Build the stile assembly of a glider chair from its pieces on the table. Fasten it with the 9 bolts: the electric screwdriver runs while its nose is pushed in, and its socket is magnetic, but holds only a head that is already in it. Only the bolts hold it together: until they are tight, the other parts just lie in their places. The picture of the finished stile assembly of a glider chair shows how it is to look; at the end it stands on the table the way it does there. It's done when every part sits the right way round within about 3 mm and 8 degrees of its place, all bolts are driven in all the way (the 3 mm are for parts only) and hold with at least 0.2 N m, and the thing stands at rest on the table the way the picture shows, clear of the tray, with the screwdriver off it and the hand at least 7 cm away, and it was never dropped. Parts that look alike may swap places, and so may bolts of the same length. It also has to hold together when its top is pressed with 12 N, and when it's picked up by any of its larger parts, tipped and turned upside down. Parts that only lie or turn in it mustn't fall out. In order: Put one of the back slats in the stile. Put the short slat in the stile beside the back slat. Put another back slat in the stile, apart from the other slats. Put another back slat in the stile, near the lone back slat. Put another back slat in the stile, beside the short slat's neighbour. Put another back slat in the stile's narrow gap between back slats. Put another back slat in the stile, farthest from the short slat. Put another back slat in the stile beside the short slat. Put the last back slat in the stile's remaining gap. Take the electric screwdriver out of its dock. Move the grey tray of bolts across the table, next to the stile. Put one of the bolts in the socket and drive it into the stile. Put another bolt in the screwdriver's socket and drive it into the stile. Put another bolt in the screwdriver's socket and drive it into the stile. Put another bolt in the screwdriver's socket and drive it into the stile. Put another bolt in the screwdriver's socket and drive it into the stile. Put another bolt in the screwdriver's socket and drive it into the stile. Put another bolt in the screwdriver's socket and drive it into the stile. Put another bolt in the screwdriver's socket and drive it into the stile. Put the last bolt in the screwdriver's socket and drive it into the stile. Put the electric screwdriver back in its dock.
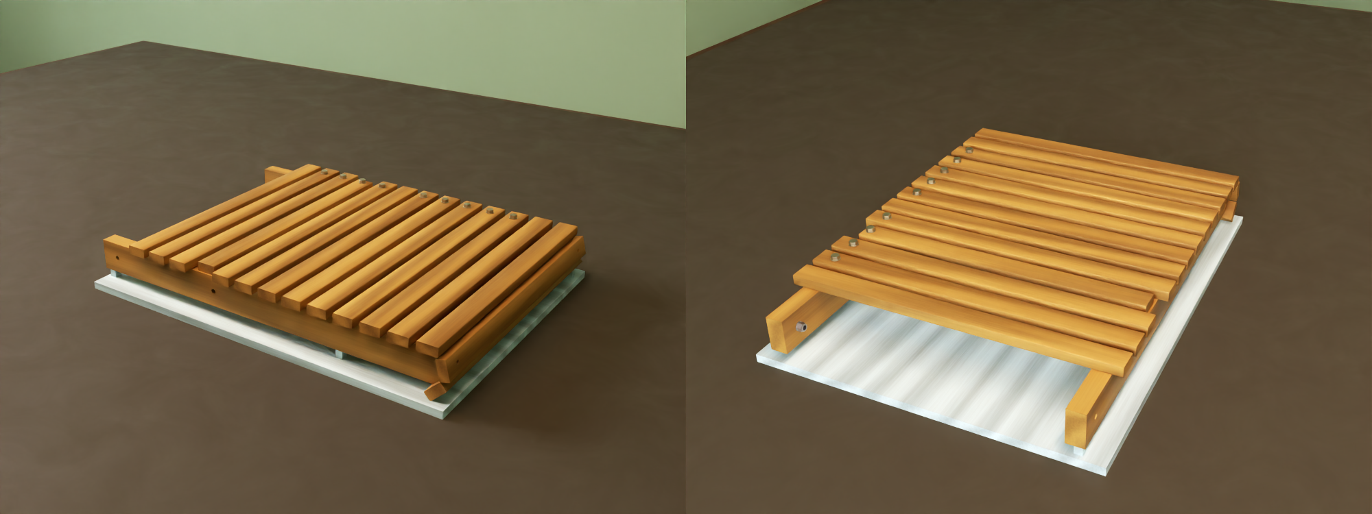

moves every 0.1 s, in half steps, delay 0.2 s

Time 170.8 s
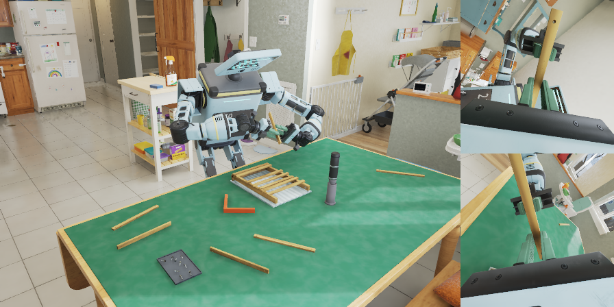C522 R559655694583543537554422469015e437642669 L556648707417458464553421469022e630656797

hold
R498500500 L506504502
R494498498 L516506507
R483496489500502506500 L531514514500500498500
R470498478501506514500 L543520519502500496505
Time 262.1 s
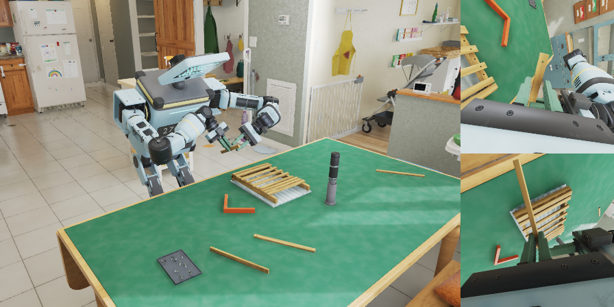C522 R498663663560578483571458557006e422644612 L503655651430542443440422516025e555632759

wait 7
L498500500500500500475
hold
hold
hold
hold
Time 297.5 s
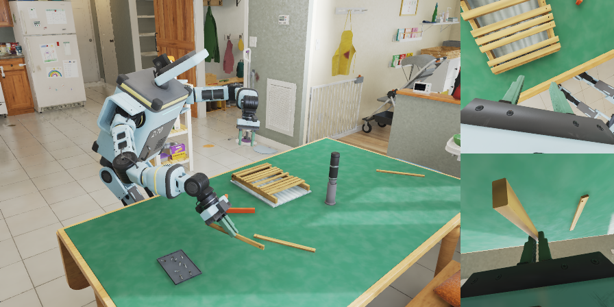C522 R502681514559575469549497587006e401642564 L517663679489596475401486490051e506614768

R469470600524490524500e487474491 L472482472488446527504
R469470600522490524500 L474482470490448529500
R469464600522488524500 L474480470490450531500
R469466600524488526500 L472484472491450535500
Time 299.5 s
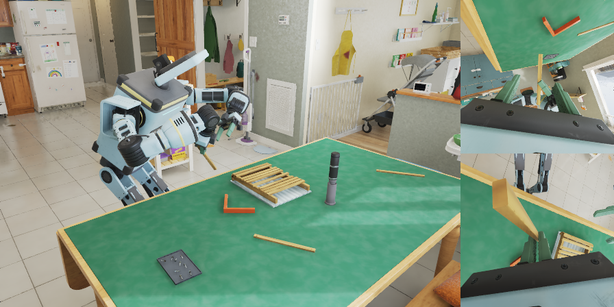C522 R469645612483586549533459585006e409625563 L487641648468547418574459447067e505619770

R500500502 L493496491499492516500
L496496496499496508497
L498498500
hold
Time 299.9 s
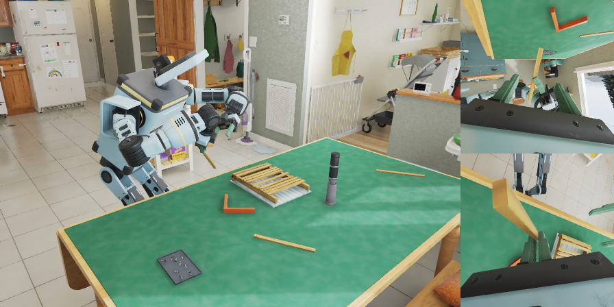C522 R468644613483585549533458585006e409625563 L486640646468542415582469453069e505620770

hold
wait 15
L498502498500500500493
L497504492
L493508481500500500477
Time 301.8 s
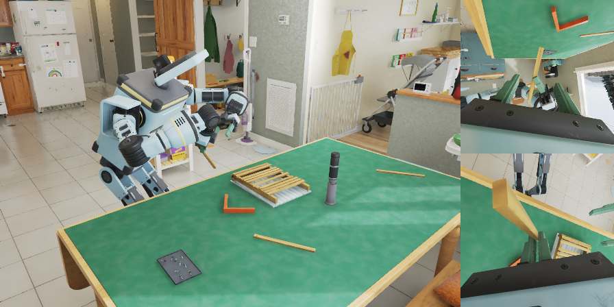C522 R468644613483585549533458585006e409625563 L486640646467542415582469453069e505620770

L488516467
L483524455500500500467
L478530444
L474532440500500500483
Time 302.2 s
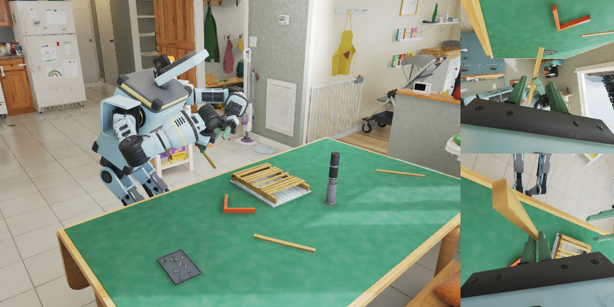C522 R468644613483585549533458585006e409625563 L484643641467542415582469453032e506620763

L476532440
L480530444
L482526451
L483522457
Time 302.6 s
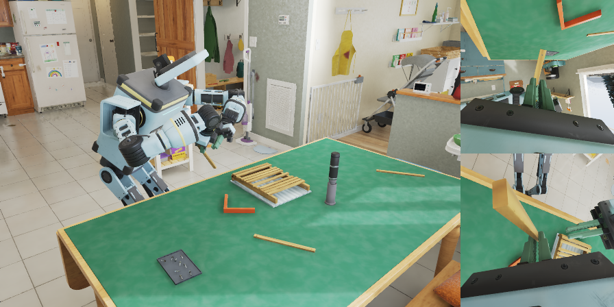C522 R468644613483585549533458585006e409625563 L479649630467542416582469452006e506621753

L486514469
L491508481
R500500500
hold
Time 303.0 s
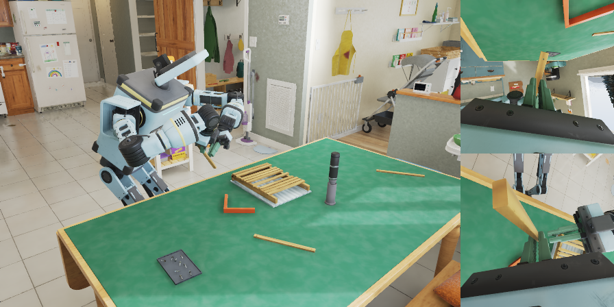C522 R468644613483585549533458585006e409625563 L475654620467542416582469452006e505622742

hold
L500500500
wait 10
L502502498
hold
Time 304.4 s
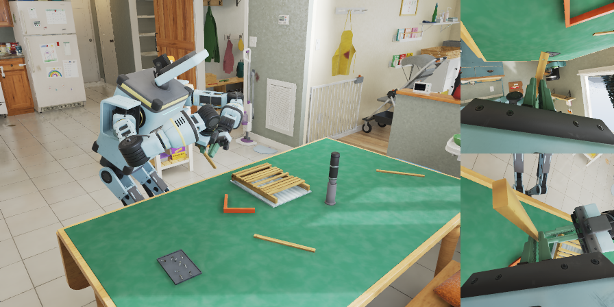C522 R468644613483585549533458585006e409625563 L475654619467542415582469452006e505622742

L502502496
L500502496
L498502494
L498502494
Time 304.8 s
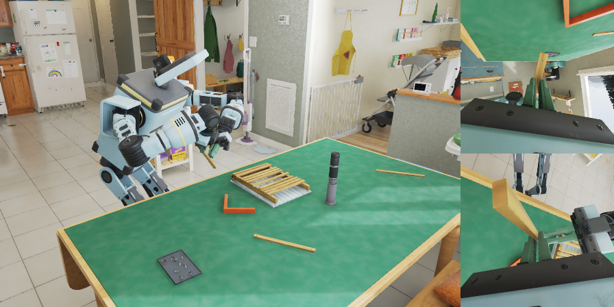C522 R468644613483585549533458585006e409625563 L476654619467542415582469452006e505623741

L498502494
L498502496
hold
L500502498
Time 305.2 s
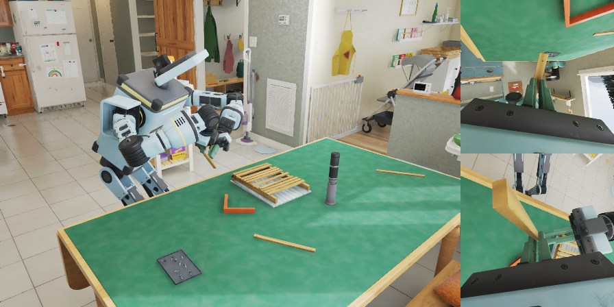C522 R468644613483585549533458585006e409625563 L475655617467542415582469452006e504623740

hold
L498502496
hold
L498500498
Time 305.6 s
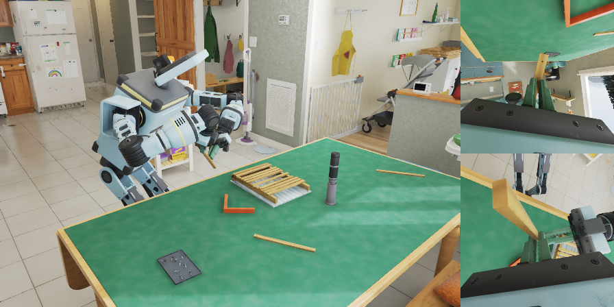C522 R468644613483585549533458585006e409625563 L475655617467542415582469452006e504623739

L498500498
hold
L498502498
hold
R500500500 L500500500
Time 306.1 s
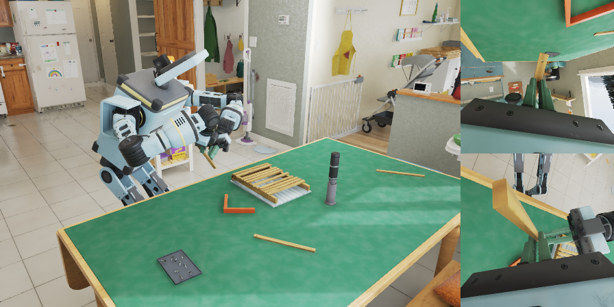C522 R468644613483586549533458585006e409625563 L475655616467542415582468453006e504623739

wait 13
L500500502
L502500502500500500518
L502498502
hold
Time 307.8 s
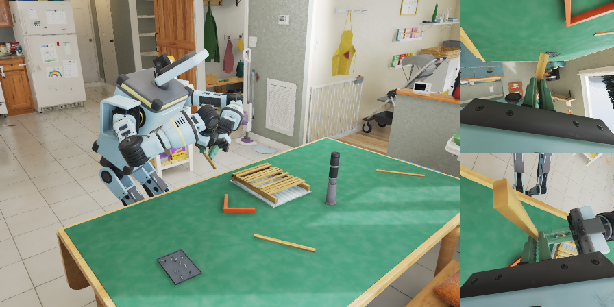C522 R468644613483585549533458585006e409625563 L475655617467542415582469452007e504623739

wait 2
L498502498
L498502496
L498502496
L498502496
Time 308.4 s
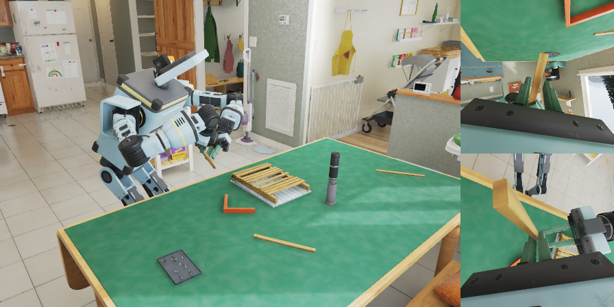C522 R468644613483585549533458585006e409625563 L475655617467542415582469452025e504623739

hold
hold
hold
hold
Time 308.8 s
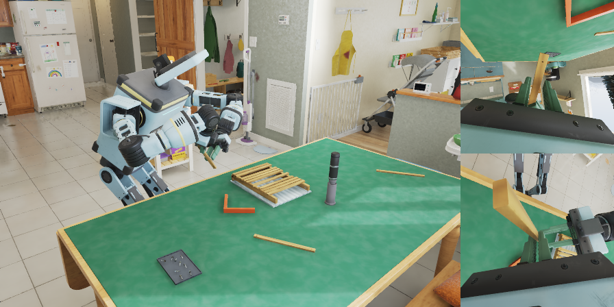C522 R468644613483585549533458585006e409625563 L475655616467542415582469452025e504623738

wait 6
L500500500500500500475
hold
hold
hold
hold
hold
